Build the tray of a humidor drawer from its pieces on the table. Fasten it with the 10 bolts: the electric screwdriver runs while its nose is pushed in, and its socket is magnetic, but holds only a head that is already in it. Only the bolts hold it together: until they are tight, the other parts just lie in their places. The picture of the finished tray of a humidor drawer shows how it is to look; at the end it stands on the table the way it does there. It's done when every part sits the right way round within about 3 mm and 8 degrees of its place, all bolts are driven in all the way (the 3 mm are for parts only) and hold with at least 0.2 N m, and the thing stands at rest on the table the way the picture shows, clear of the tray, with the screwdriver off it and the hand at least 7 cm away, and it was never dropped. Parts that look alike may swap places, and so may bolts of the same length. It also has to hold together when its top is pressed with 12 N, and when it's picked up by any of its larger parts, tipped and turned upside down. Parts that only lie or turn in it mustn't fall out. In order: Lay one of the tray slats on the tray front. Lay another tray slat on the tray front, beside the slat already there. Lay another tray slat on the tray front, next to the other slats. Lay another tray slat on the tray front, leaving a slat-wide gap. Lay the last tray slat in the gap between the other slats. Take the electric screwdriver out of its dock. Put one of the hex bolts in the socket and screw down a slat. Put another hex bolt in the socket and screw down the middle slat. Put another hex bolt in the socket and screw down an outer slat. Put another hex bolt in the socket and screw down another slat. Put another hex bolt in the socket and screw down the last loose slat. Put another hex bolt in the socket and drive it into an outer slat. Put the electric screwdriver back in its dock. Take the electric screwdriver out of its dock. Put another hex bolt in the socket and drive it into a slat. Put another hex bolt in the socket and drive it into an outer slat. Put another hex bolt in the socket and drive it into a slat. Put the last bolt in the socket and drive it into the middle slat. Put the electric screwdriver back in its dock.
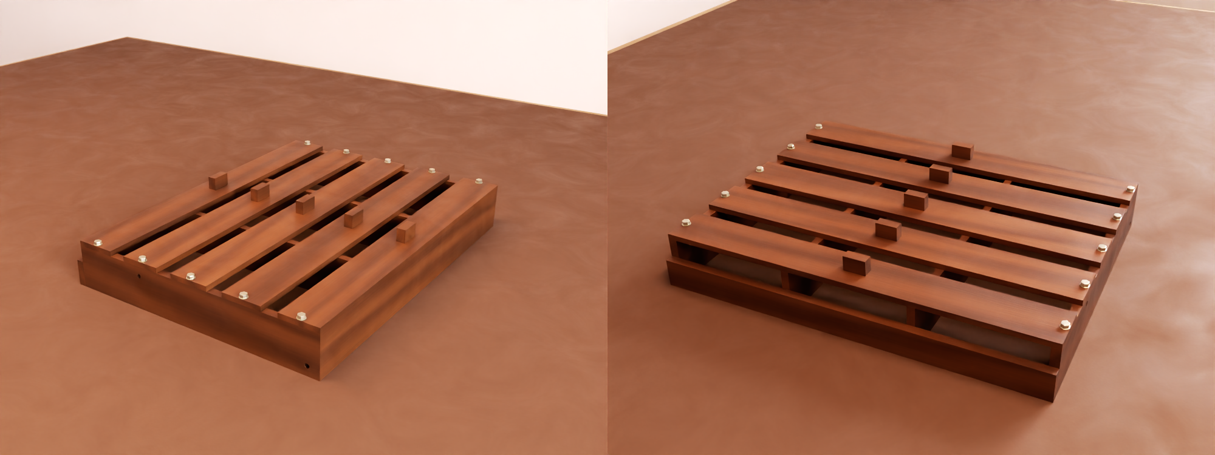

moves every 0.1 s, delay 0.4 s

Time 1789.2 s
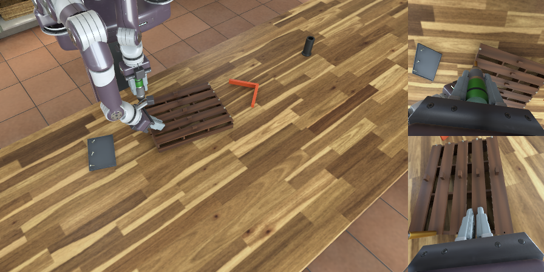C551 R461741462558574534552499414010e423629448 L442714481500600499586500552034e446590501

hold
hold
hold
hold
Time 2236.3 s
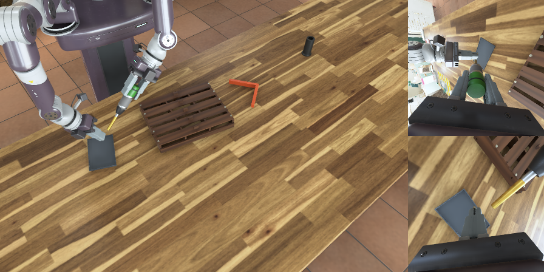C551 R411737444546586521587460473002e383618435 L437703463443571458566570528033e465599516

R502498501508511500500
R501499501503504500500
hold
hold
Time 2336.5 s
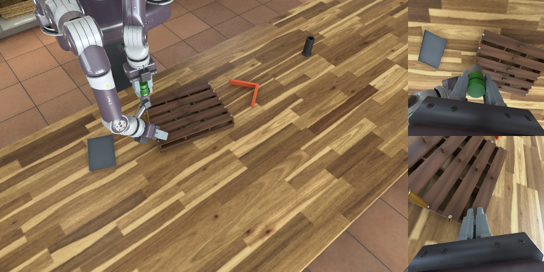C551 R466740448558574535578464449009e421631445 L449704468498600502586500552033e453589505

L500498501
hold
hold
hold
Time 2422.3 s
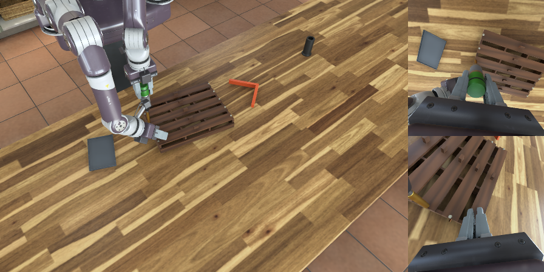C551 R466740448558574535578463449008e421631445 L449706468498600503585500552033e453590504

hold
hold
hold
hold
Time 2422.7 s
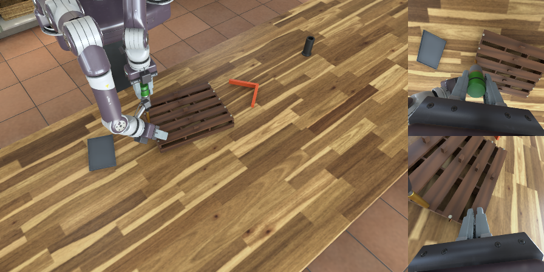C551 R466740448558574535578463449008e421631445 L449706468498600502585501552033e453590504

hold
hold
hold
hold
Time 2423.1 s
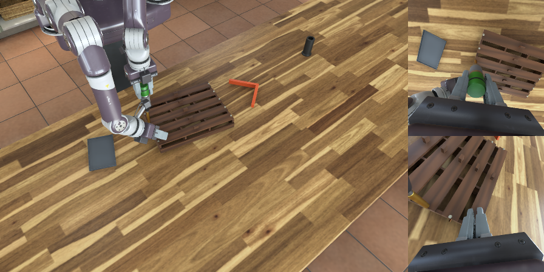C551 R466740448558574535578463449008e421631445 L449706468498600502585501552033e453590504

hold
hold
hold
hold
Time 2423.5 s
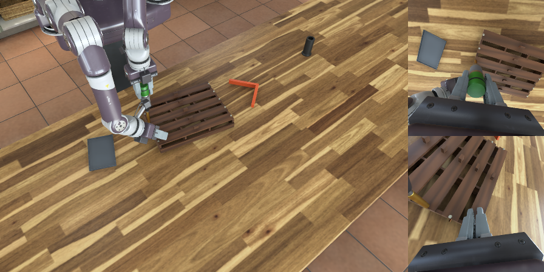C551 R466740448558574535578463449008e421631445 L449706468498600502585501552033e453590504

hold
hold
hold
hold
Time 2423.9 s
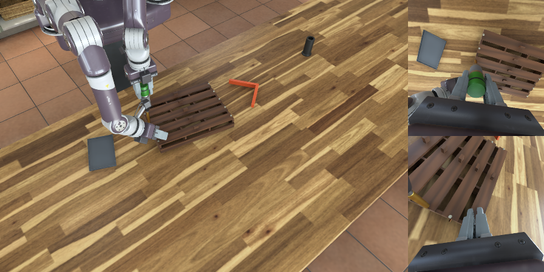C551 R466740448558574535578463449008e421631445 L449706468498600502585501552033e453590504

hold
hold
hold
L500502501
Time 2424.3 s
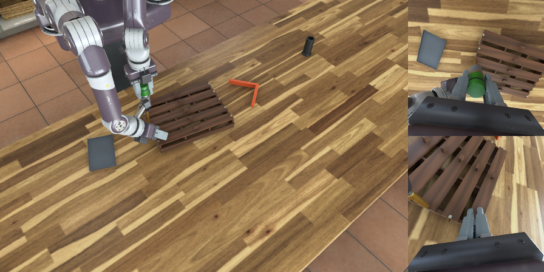C551 R466740448558574535578463449008e421631445 L449706468498600502585501552033e453590504

L499503501
hold
hold
hold
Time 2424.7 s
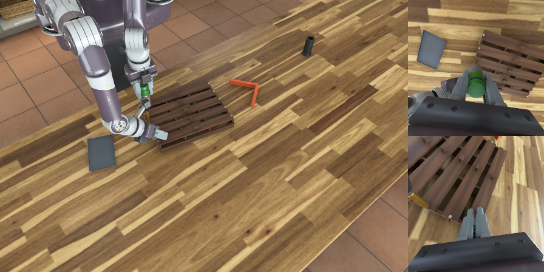C551 R466740448558574535578463449008e421631445 L449706468498600502585501552033e453590504

hold
hold
hold
hold
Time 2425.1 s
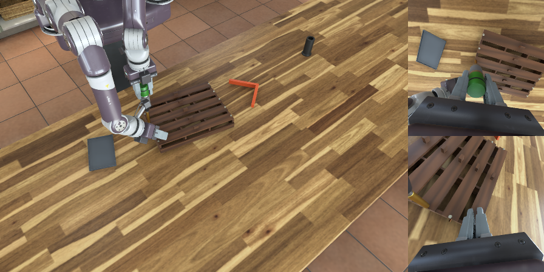C551 R466740448558574535578463449008e421631445 L449706468498600503586500552033e453590504

hold
hold
L500503501
hold
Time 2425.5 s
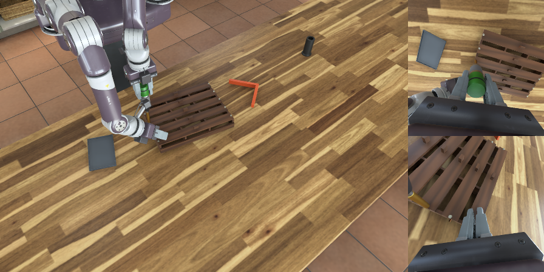C551 R466740448558574535578463449008e421631445 L449706468498600503585500552033e453590504

hold
hold
hold
hold
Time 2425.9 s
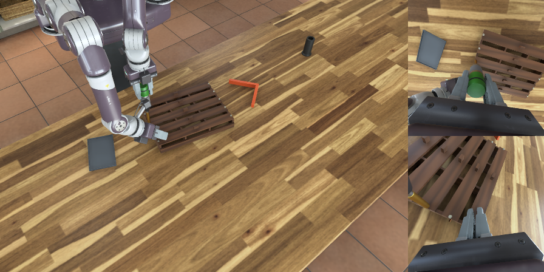C551 R466740448558574535578463449008e421631445 L449707468498600503586500552033e453591503

hold
hold
L500503502
hold
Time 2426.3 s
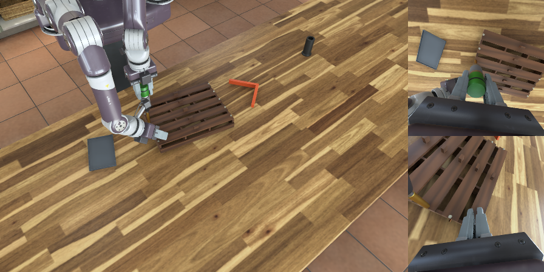C551 R466740448558574535578463449008e421631445 L449707468498600503585500552033e453591503

hold
hold
L500503501
hold
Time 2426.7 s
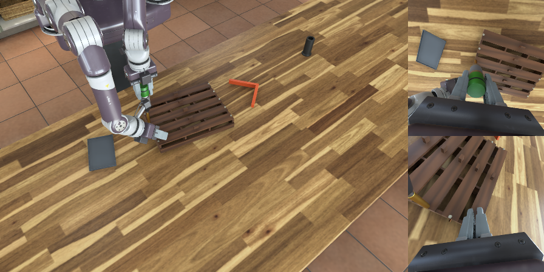C551 R466740448558574535578463449008e421631445 L449707468498600503585500552033e453591503

hold
hold
hold
hold
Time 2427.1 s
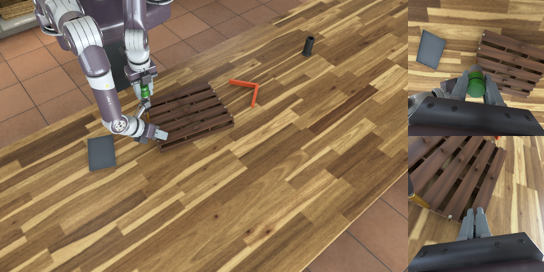C551 R466740448558574535578463449008e421631445 L449707468498600503585500552033e453591503

hold
L500503502
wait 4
L500502502
L500499502
L500496502
L500495502
L500493501
L500491501
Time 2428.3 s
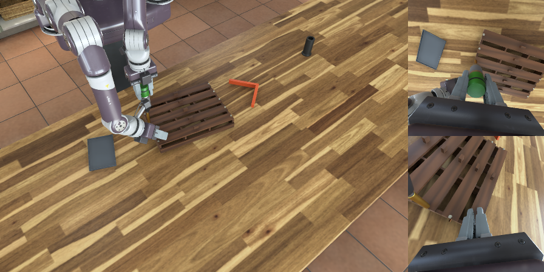C551 R466740448558574535578463449008e421631445 L449707468498600502585501552033e453591503

L500493501
L500494501
L500495500
L500496500
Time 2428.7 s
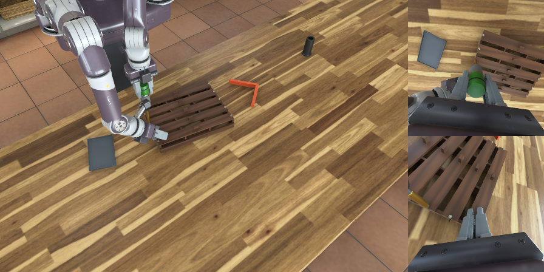C551 R466740448558574535578463449008e421631445 L449705468498600503585500552033e453590504

hold
hold
hold
hold
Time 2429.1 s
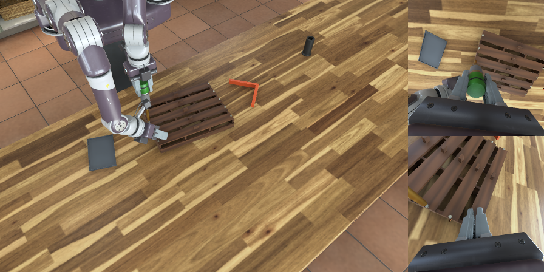C551 R466740448558574535578463449008e421631445 L449703468498600503585500552033e453588505

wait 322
L500497501
R500501501 L499492501
R500497501 L500486502
R500490502 L505480505
R497483501 L512479512
R490479500 L522484521499500499500
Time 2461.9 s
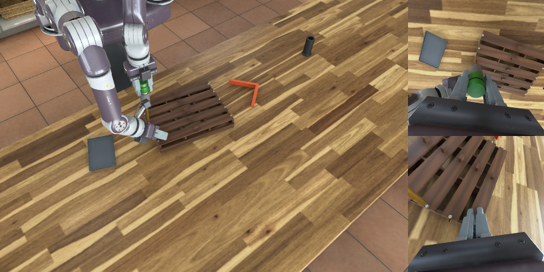C551 R466740448558574535578463449008e421631445 L449702468498600503585500552033e453588506

R481477498 L530490528
R471478497 L536493532
R464480496 L538494533
R461481495 L537495532
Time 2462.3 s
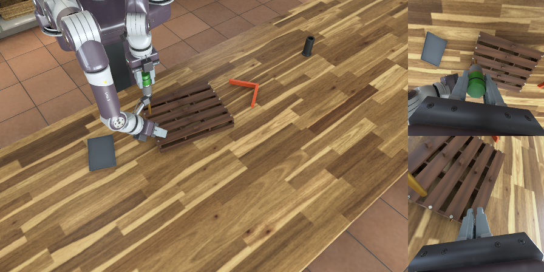C551 R464735448557574535578463449009e420627446 L453695471498600502586501552033e455583511

R459481495 L535496531
R458482495 L534497533
R458483494 L534497535500500499500
R458481493 L536496538
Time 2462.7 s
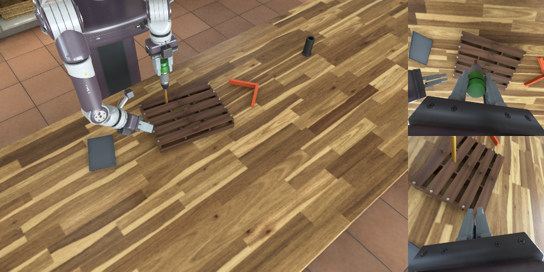C551 R452726446558574534578463449009e412618443 L468692484498600501586501552033e463577520

R460480493 L537496537
R460481492 L539497535
R460482492 L539498533
R461481493 L536499532
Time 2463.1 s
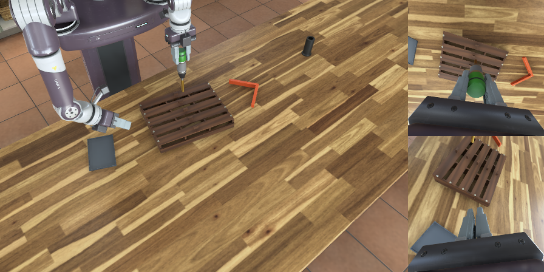C551 R434718443558574534578463449009e397610440 L483691499498600501586501552033e470573528

R466483494 L535498533500500498500
R475487496 L536497533
R485492499 L537497534
R494497500 L537497534
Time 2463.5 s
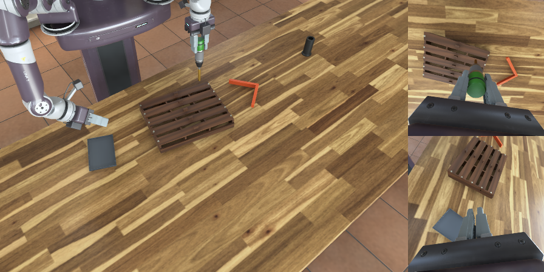C551 R417710439558574534578463449009e383603441 L499691513498600501586501552033e478572537

L538497535
L538497534
L539497534
L539496534
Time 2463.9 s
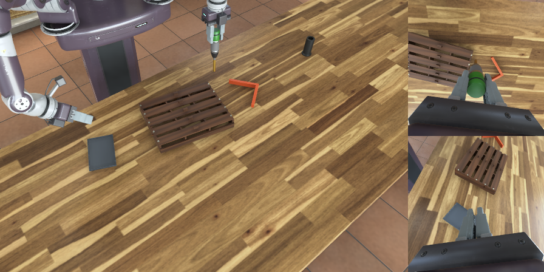C551 R408706437558574535578463449009e375599443 L514690528499600500586501552033e485572544

L538497534500500499500
R499499501 L538497534
L537497533
L537497533
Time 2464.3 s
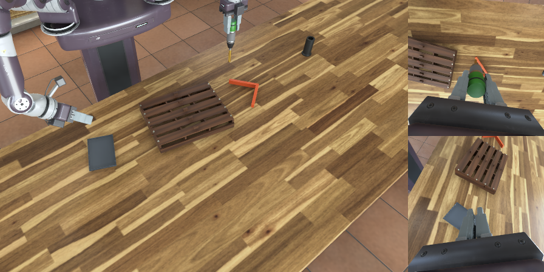C551 R408706437557574535578464449009e375599443 L530689542499600500586500552033e493573551

L537496533
L537496534500500498500
L537497535
L534497532
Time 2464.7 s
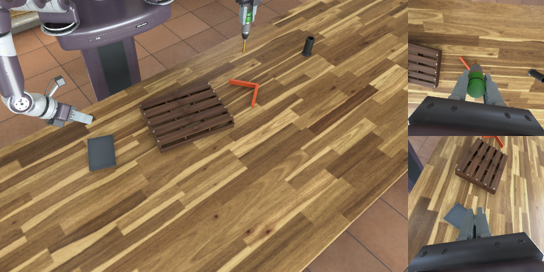C551 R408706437557574535578464449009e375599443 L546688556499600500586501551033e501577558

L529497527
L521498520
L513498512
L505498505
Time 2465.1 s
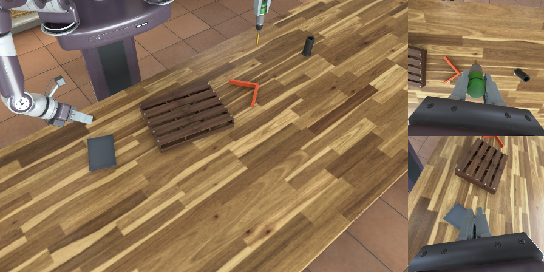C551 R408706437557574535578464449009e375599443 L562687571500600500586500551033e509582565

hold
hold
hold
hold
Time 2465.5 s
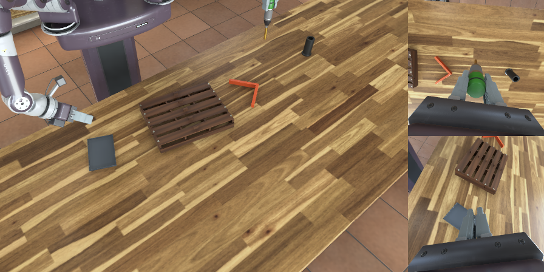C551 R408706437557574535578464449009e375599443 L570687578501600500586500551033e515587570

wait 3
B501504500
B504513500
B509525500
B513538501
L505502502 B516548501
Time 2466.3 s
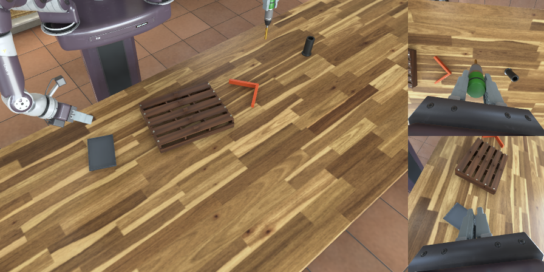C551 R408706437557574535578464449009e375599443 L570687578501600500586499551033e515587570

B519554501
B520558501
B520559501
B519556500
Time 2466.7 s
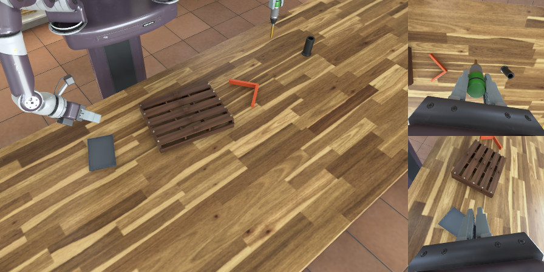C551 R417706439558574535578463449009e385599445 L579686580502600500586499552033e526587572

B517550500
B515543501
B511532501
B507520500
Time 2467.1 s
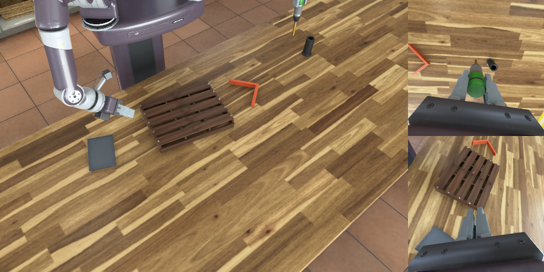C551 R444706445557574535578464450009e411599450 L606687587501600500586499552033e551587578

hold
hold
hold
hold
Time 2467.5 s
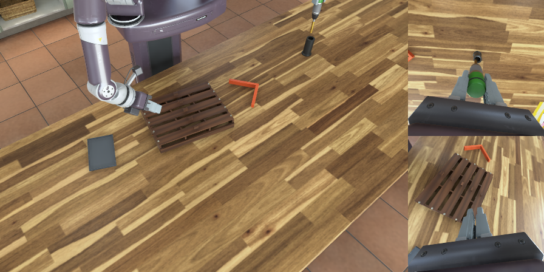C551 R464705450557574535579464450009e430599455 L626687591501600500585499552033e570587583

hold
hold
hold
hold
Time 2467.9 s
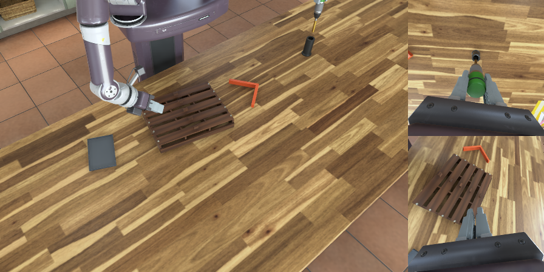C551 R464706450557574535578463450009e432599455 L626686591501600500586499552033e571587583

hold
hold
hold
hold
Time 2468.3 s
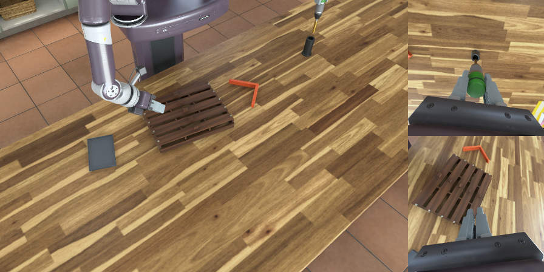C551 R466706450557574535578464450009e432599455 L627687592501600500586499552033e572587583

hold
hold
hold
hold
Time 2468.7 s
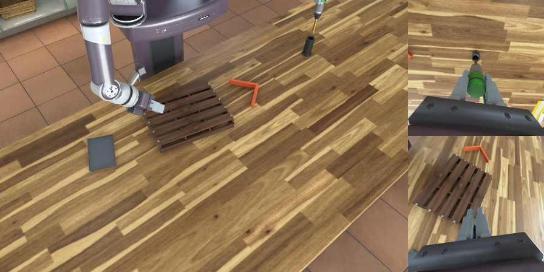C551 R465706450557574535578464450009e432599455 L627687591501600500585499552033e572587583

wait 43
L499502500501500500500
L499506500501500501500
L499512499502500502500
L499517499
L499519499501500501500
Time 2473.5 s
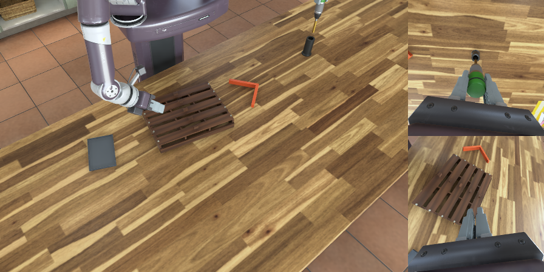C551 R465706450557574535578464450009e432599455 L627687592501600500585499552033e572587583

L498518501
L498517501
L498517501
L498519501
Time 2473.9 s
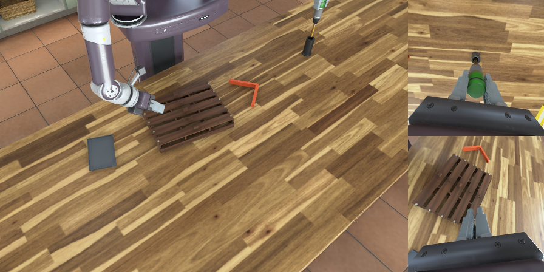C551 R465706450557574535578464450009e432599455 L627694591499600503586500552033e575591582

L498522501
L498522500
L499519499
L498513500
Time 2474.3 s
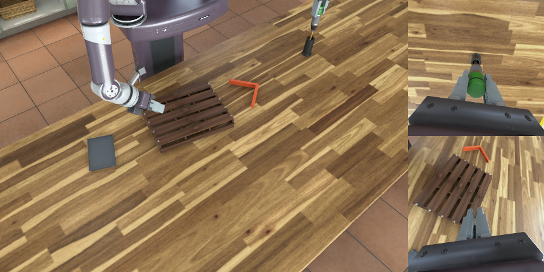C551 R465706450557574535578464450009e432599455 L627703591498600503586500552033e578596582

L498508501
L498505501
L498504500
L498502500
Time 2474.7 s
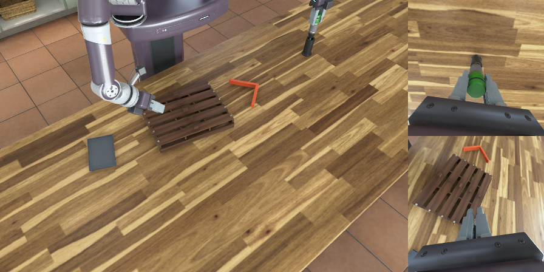C551 R465706450557574535578464450009e432599455 L627712591498600503586500552033e581602583

L498501501
L497501501
L497500501
hold
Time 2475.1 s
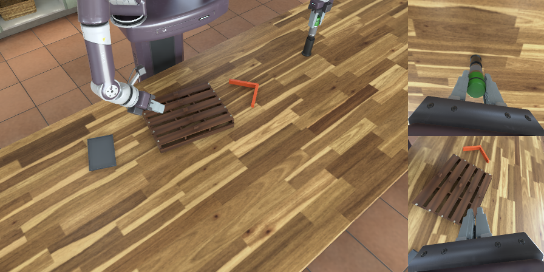C551 R465706450557574535578464450009e432599455 L627715591499600503585499552033e582605583

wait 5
L497500501501500501523
hold
hold
hold
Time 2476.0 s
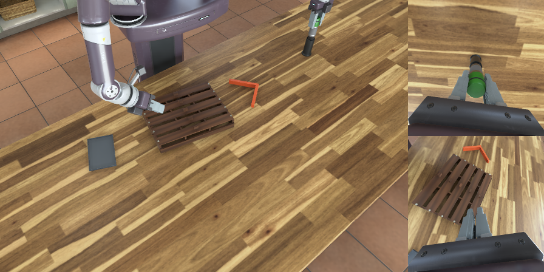C551 R465706450557574535578464450009e432599455 L627716591499600503585499552033e583605583

L499498500
L499495500
L499490501
L499483500
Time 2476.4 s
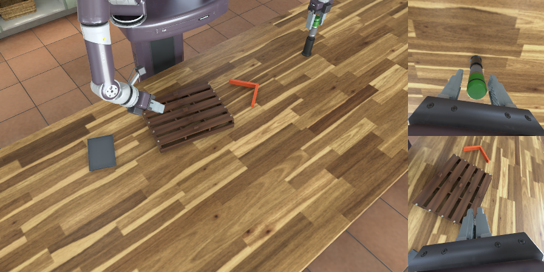C551 R465706450557574535578464450009e432599455 L627716591499600503585499552056e583605583

L498476499
L498471498
L499468499
L500466500
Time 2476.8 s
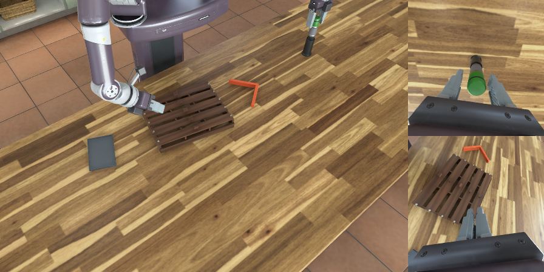C551 R465706450557574535578464450009e432599455 L627713591498600504585500552056e582604583

L501468501
L500476501
L499485501
L499492500
